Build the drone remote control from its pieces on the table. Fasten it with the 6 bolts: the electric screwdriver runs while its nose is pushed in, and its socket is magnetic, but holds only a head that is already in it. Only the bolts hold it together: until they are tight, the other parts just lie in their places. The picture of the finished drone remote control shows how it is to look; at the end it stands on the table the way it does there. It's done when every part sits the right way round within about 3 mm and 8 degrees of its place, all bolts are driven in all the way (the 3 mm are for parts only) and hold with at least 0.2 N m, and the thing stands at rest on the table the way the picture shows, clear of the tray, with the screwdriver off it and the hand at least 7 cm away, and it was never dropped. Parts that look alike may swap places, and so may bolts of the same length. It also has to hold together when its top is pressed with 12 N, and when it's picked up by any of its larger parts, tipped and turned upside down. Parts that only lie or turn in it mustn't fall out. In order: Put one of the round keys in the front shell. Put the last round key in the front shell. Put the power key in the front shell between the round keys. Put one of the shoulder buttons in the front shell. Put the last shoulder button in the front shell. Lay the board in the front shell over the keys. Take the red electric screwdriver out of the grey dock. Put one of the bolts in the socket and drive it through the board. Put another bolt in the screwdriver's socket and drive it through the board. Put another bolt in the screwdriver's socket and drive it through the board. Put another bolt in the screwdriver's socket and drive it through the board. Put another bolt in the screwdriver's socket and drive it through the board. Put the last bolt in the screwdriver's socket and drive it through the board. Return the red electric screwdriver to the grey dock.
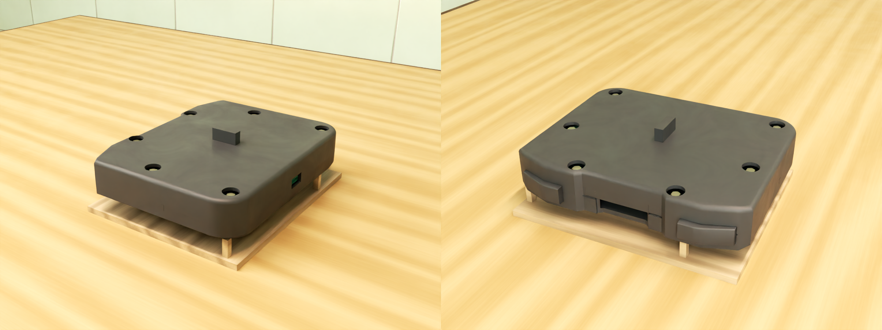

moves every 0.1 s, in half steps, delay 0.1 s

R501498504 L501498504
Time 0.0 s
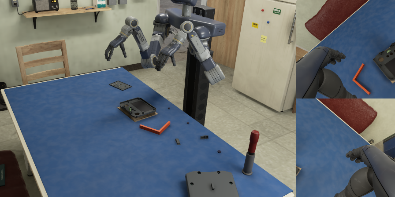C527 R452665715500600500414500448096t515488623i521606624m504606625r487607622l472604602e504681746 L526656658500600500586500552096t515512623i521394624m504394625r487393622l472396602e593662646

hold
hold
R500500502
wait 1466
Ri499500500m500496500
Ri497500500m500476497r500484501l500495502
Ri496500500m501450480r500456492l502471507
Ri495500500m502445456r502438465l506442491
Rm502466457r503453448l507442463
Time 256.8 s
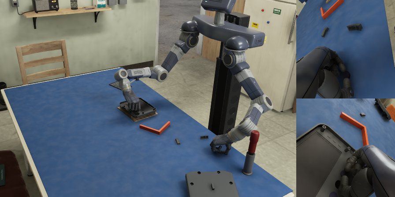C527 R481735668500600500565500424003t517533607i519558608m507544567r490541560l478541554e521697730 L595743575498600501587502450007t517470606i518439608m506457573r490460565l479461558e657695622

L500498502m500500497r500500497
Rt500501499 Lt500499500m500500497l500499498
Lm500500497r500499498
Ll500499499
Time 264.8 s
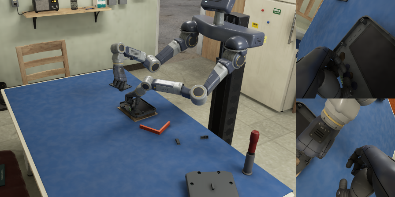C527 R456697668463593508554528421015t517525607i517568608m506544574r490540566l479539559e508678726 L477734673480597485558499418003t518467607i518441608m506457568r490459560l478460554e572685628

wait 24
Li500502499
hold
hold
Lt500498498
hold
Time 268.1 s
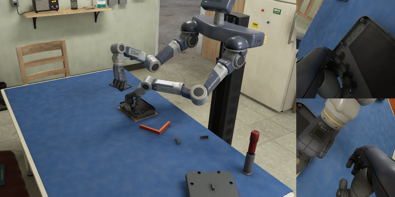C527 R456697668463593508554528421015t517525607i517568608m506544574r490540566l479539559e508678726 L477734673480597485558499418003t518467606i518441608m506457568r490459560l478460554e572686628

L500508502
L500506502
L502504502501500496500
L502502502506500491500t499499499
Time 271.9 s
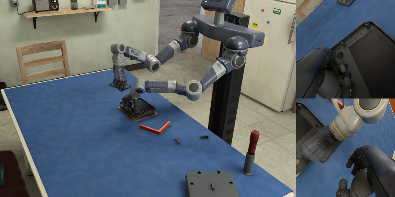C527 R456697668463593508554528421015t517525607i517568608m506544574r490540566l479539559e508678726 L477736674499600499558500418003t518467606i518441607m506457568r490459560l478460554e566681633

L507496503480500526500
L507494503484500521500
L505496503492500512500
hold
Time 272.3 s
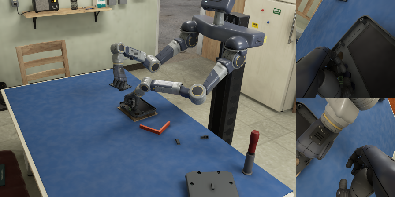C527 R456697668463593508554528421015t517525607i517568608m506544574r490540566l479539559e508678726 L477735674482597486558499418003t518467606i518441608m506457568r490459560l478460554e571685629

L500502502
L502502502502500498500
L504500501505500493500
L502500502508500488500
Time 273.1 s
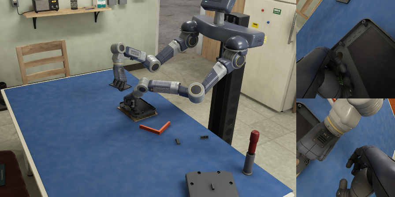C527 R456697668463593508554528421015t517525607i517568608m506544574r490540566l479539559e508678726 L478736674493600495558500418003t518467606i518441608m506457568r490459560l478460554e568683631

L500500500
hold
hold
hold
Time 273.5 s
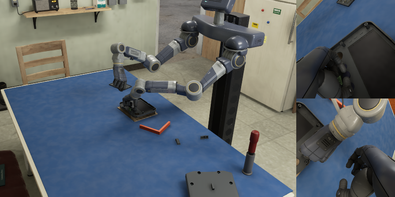C527 R456697668463593508554528421015t517525607i517568608m506544574r490540566l479539559e508678726 L478736674500600500558500418003t518467606i518441608m506457568r490459560l478460554e566681634

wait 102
Lt500499499
Li500501500
L502500502t500501500i500499500
Lt500502500i500498500
Lt500504501i500496500
Lt500505500i499495500
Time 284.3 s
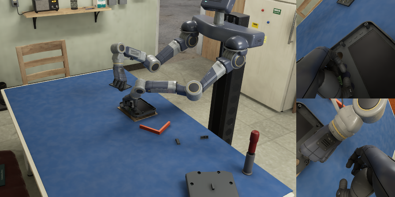C527 R456697668463593508554528421015t517525607i517568608m506544574r490540566l479539559e508678726 L478736674500600500558500418004t518468606i518441607m506457568r490459560l478460554e566681634

Lt500505500i499491500m500500502r500500502l500500502
Lt499504500i498492500m500500504r500501503
Li499493500m500500505r500502503
Li499496501m500500504r500501503l500500502
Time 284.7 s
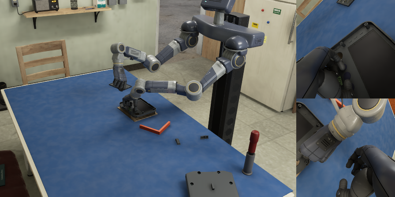C527 R456697668463593508554528421015t517525607i517568608m506544574r490540566l479539559e508678726 L478736674500600500558500418014t518474606i517432607m506457570r490459561l478460555e566681634

hold
L502496500r500500502l500500502
L502494500m500500501r500500502
L502490500i500501501
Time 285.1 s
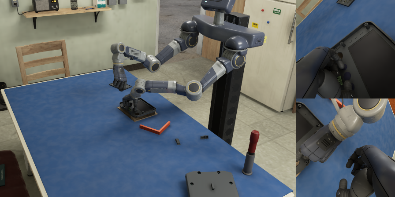C527 R456697668463593508554528421015t517525607i517568608m506544574r490540566l479539559e508678726 L478736674500600500558500418017t517475606i517429608m506457573r490460565l478460558e566681634

L504484499i500503500r500499501l501500501
L506478497498502500500l501501501
L509472494498506500500
L518472488496510503500e505488481
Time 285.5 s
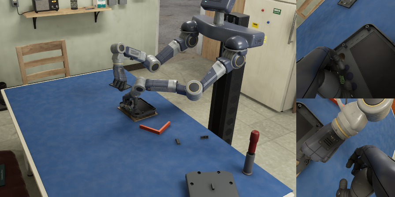C527 R456697668463593508554528421015t517525607i517568608m506544574r490540566l479539559e508678726 L478732674500600499557499418016t517475607i517431608m506457574r490460566l479460559e566681633

L525476479493516505500t500499500i500502500
L533482469491524506500i500502499
L540484462489530506500t500498499i500503499m500500497r500500497l500500498
L545488457487532505500t500498499i500503499
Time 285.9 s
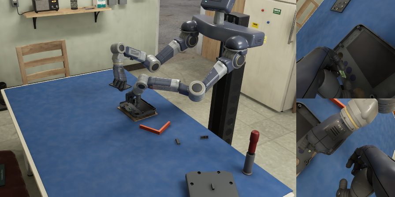C527 R456697668463593508554528421015t517525607i517568608m506544574r490540566l479539559e508678726 L483728668495600494544497410014t517474606i517433608m506457574r490460566l479461559e568679627

L547490457486534503500m500500497r500500497l500500497
L546492455486534501500t501500501i500499501m500500502r500500502l500500502
L546494453486534499500r500500502l500500502e513486473
L546496453485534497500
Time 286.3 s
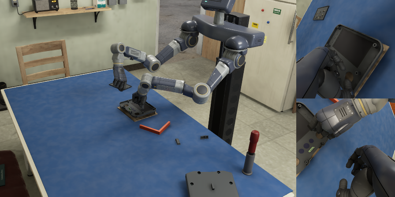C527 R456697668463593508554528421015t517525607i517568608m506544574r490540566l479539559e508678726 L493726658490598485521487403012t517472606i517434608m506457572r490460564l479461558e573679621

L546498455485534497500r500500501l500500501
L547500457485534495500
L546500455484534493500
L546498453486534490500
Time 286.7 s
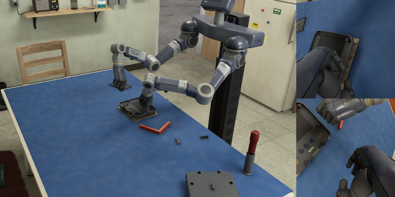C527 R456697668463593508554528421015t517525607i517568608m506544574r490540566l479539559e508678726 L503726647488597477494476403013t518473607i517434608m506457574r490460566l478461559e577677616

L546500453488534488500
L544500451487534486500e501478486
L542500451487532486500
L540502454489532486500
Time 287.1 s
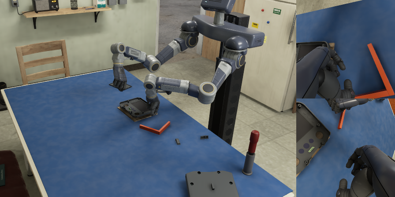C527 R456697668463593508554528421015t517525607i517568608m506544574r490540566l479539559e508678726 L512726636489595470467469411013t518473607i517434608m506457574r490460566l478461560e579674612

L541506456491532483500
L541508458491532483500
L541506458493532483500
L541506458494532481500e497480493
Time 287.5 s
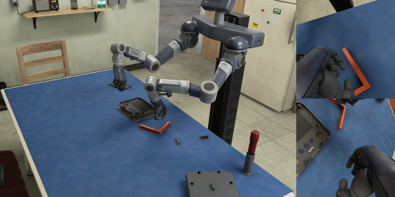C527 R456697668463593508554528421015t517525607i517568608m506544574r490540566l479539559e508678726 L521727625492594466443468424013t518473607i517434608m506457574r490460566l478461560e580671610

L539506458494532481500e494466491
L537506458494532481500e492458489
L537504457496532480500e490456492
L537506457498532480500e491462494
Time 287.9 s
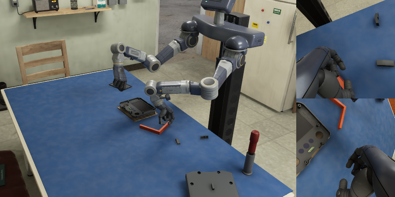C527 R456697668463593508554528421015t517525607i517568608m506544574r490540566l479539559e508678726 L529729616498593464422475442013t518473607i517434608m506457574r490460566l478461560e580665607

L535508461500532480500e489468498
L536510463500530480500e488474500
L534510465500530480500
L533512467502528479500e491492504
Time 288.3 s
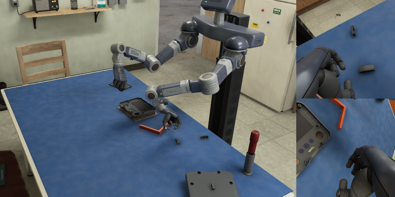C527 R456697668463593508554528421015t517525607i517568608m506544574r490540566l479539559e508678726 L537731606503593464408489463013t518473607i517434608m506457574r490460566l478461560e579657605

L529514472503526481500e489488506
L522518476502520487500
L517522483502514491500
L512526490501508494500
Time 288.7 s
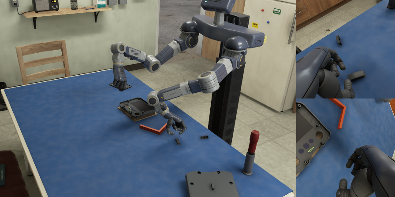C527 R456697668463593508554528421015t517525607i517568608m506544574r490540566l479539559e508678726 L542734600508593464402501479013t518473607i517434608m506457574r490460566l478461560e578656606

L504522497
L500514502
hold
hold
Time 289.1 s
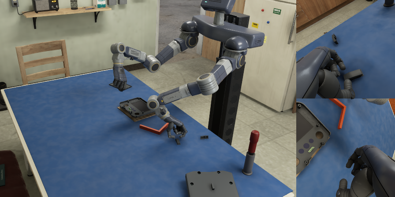C527 R456697668463593508554528421015t517525607i517568608m506544574r490540566l479539559e508678726 L543739599509593464402503482013t518473607i517434608m506457574r490460566l478461560e577659607

hold
L502498502
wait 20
L502500502
L502506502
L502512502
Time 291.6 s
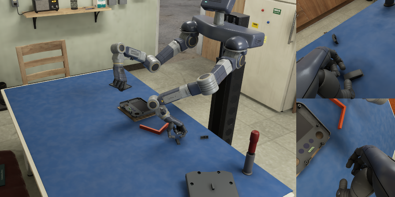C527 R456697668463593508554528421015t517525607i517568608m506544574r490540566l479539559e508678726 L543739599509593464402503482013t518473607i517434608m506457574r490460566l478461560e577659607

L502512500502502500500
L502510500
L502506502
L502504502
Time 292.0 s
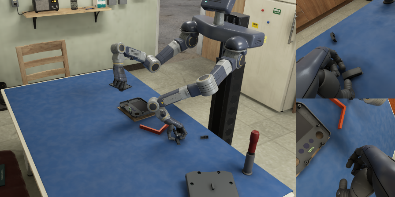C527 R456697668463593508554528421015t517525607i517568608m506544574r490540566l479539559e508678726 L543742599509593465402503483013t518473607i517434608m506457574r490460566l478461560e577660607

L502502502
hold
L500500502
Lt500495500i501505500
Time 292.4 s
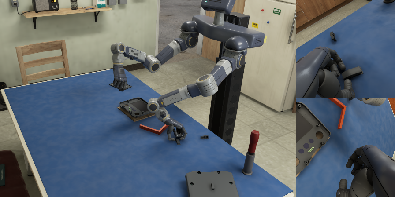C527 R456697668463593508554528421015t517525607i517568608m506544574r490540566l479539559e508678726 L543742599509593465402503482013t518473607i517434608m506457574r490460566l478461560e577661608

L502500502
Li501506500
Lt500498500i500506500
Li500505500
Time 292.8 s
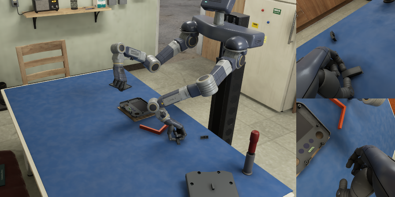C527 R456697668463593508554528421015t517525607i517568608m506544574r490540566l479539559e508678726 L543742599509593465402503483006t518468607i518439608m506457574r490460566l478461560e577661608

Lt500501499i500502499
L500500502t500498497i501503497m500500498r500500498l501500498
L500502502t500497497i501503497m500500497r500500497
Lt500495498i501505498m500500497l501499497
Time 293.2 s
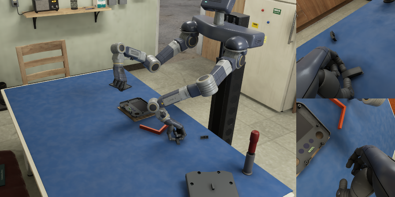C527 R456697668463593508554528421015t517525607i517568608m506544574r490540566l479539559e508678726 L543743599509593465402503482005t518469606i518440608m507457573r490460565l479461559e577661608

L502500502m500500497r500500497
Lm500500497r500500497l501500498
L502502500m500500497r500500497l500500498
Li501506497m500500497r500500497l500500498
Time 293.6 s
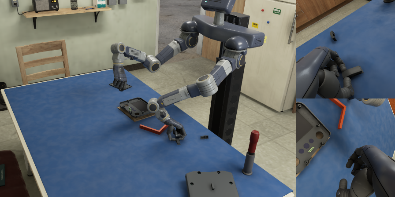C527 R456697668463593508554528421015t517525607i517568608m506544574r490540566l479539559e508678726 L543743599509593465402503483005t519468607i519440608m507457569r490460561l479460556e577661608

Lm500500497l500500498
L502500502m500500497r500499497l500499498
Lm500500497l500499498
Lm500499498l500499498
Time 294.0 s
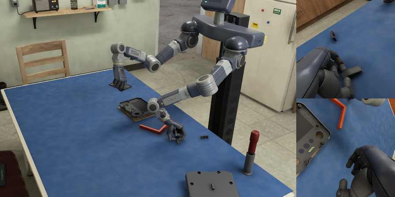C527 R456697668463593508554528421015t517525607i517568608m506544574r490540566l479539559e508678726 L543743599509593465402503483005t519468607i519440608m507457565r490459558l479460553e577661608

Lr500499498
Lm500499499l500499499
Lm500499499r499499499e544620520
Lr499498499
hold
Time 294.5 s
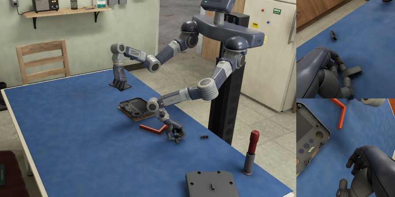C527 R456697668463593508554528421015t517525607i517568608m506544574r490540566l479539559e508678726 L542743600508594466401503484005t518468607i519441608m507455563r490458556l478458551e579667608

hold
hold
L502500500498500500500
hold
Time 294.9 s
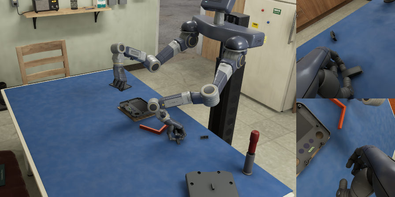C527 R456697668463593508554528421015t517525607i517568608m506544574r490540566l479539559e508678726 L543743600509593465402503482005t518468607i519441608m507455563r490457556l478458551e583676610

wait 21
L502498502
L502496502
L500490502t499497498e493488497
Rt500503500i500497500 L500486502
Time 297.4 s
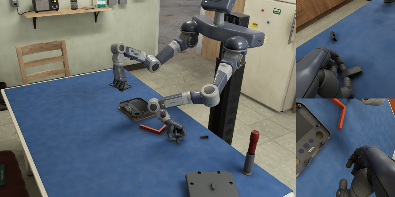C527 R456697668463593508554528421015t517525607i517568608m506544574r490540566l479539559e508678726 L543743599509593465402503482005t518468607i519441608m507455563r490457556l478458551e583676610

R504498501t500502499i500497499 L500478502502500502500e496476491
R506500501t500503499i500497499m500500497r500500497l500500498 L500470502503500506500
R510502498497498496500t500503499i500497499 L499470504506504511500e512468477
R515502495497496494500m501500497r500500497l501500497 L498474509509506517500e519464472
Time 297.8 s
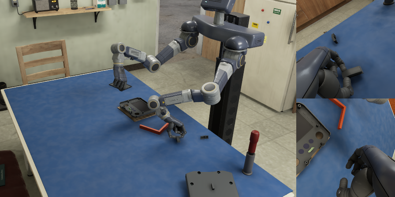C527 R456697668463593508554528421012t517528606i517566608m506544573r490540565l479539559e508678726 L543738600507594466402501482005t518468607i519441608m507455563r490457556l478458551e584672607

R523502492497496493500i500498499m501500497r500500497 L496476513514508522500e529464470
R526504487495496493500t500501500m500500497l500501498 L495476517517508527500e539466468
R528504487494494491500t500499501i500501501m500500504r500501503l500500502 L491478518518508531500t500497498e541464470
R530504486494494491500r500500505l500499503 L489480518518510533500e544470473
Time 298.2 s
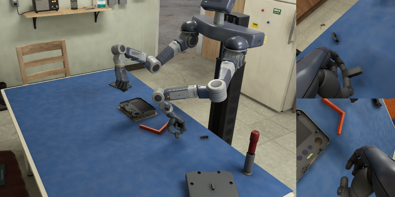C527 R461698665468595504558523422008t517530606i518563607m507544569r490540561l479539556e509679725 L541733602490596475402487488005t518468607i519441608m507455563r490457556l478458551e590664600

R530504486494494491500m500500505 L490482520516510534500
R534506487494492489500l500500502 L490486520516508534500
R536506485494492489500 L488488521516508534500
R536504483494494489500 L486490521514508534500
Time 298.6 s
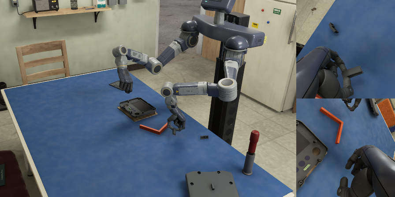C527 R467699662475597498563515424009t517529606i518565608m506543574r491540566l479539559e511681724 L537729607465593489407464491005t518468607i519441608m507455562r490457556l478458551e602661595

R537504483494492489500 L486490523513506536500
R541504482494492489500 L486488523511506537500e554520496
R545506481494492489500 L485490527509506537500
R547508479493490487500 L482492532507506537500
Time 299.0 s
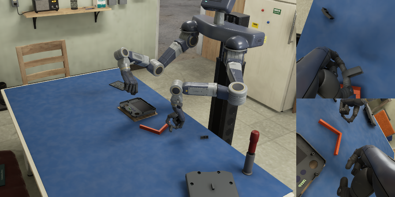C527 R476701657483598493568506427009t517529606i518565608m506543574r491540566l479539560e514683722 L533727612441581500419441491005t518468607i519441608m507455562r490457556l478458551e614665594

R551508476493490487500 L480492534505506538500t500498498
R552508472493490487500 L478492533503504538500m500500501r500500501l501501501
R555510467493488485500 L474492535499504537500m500501502r500501502
R557514465493488485500 L474494537492506536500
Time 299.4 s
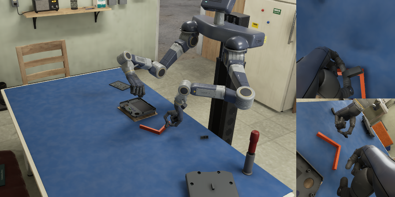C527 R487703651493599487574496432010t517529606i518565608m506543574r491540566l479539560e518686719 L527725619421561506439421491005t518468607i519441608m507455563r490457556l478458551e624673596

R560518462493488485500 L473496542486506535500i500505498m500501502l500500501
R564520460493486485500 L470496546482506532500m500500501
R564522460495486485500 L472494546477508527500
R562522462495488487500 L474494544471510522500
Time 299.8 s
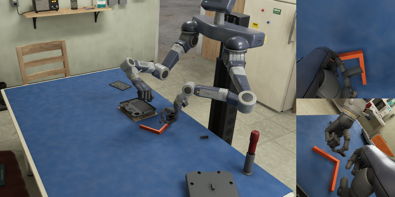C527 R500707642506598482579484441010t517529606i518565608m506543574r491540566l479539560e522688715 L520723628408539505461408501004t518468607i518441608m507456565r490458558l478459552e627680599

R553522468496490491500 L476492537473508517500
R540522474497492493500 L481492530478506510500
R527522483497496494500 L490496520485504505500
R517522491 L496498513490502502500
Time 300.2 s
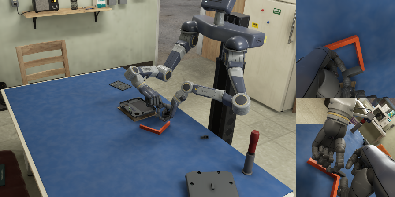C527 R512712634516597481582476448010t517529606i518565608m506543574r491540566l479539560e526688711 L515721635404528505474406521004t518468607i518441608m507456565r490458558l478459553e621684601

R510516498 L499498506
Li501505497
hold
hold
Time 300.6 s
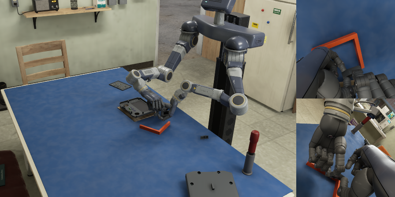C527 R514715632517597480582475448010t517529606i518565608m506543574r491540566l479539560e528689711 L514720637404527505475407526004t518468607i518441608m507456565r490458558l478459553e619684602

hold
R500498502
hold
R500498502
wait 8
Lt499498499
hold
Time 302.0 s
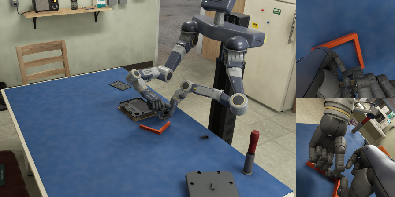C527 R514715632517597480582475448010t517529606i518565608m506543574r491540566l479539560e528689711 L514720637404527505475407525004t518468607i518441608m507456565r490458558l478459553e619684602

hold
hold
hold
hold
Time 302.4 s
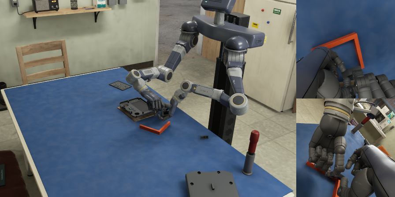C527 R514715632517597480582475448010t517529606i518565608m506543574r491540566l479539560e528689711 L514720637404527505475407525004t518468607i518441608m507456565r490458558l478459553e619684602

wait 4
R500500500500498498500
R498504498499496494500
R497506496499498492500
R502510498
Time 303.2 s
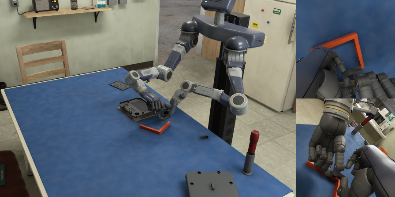C527 R514716631520596480582472450010t517529606i518565608m506543574r491540566l479539560e527688710 L514720637404527505475407525004t518468607i518441608m507456565r490458558l478459553e619684602

R504514497
R506516499
R504512499
R504512501
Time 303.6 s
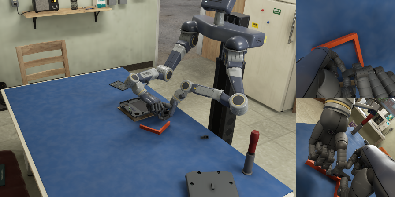C527 R515719630521596480581471449010t517529606i518565608m506543574r491540566l479539560e527687710 L514720637404527505475407525004t518468607i518441608m507456565r490458558l478459553e619684602

R502508502
R502506502
hold
hold
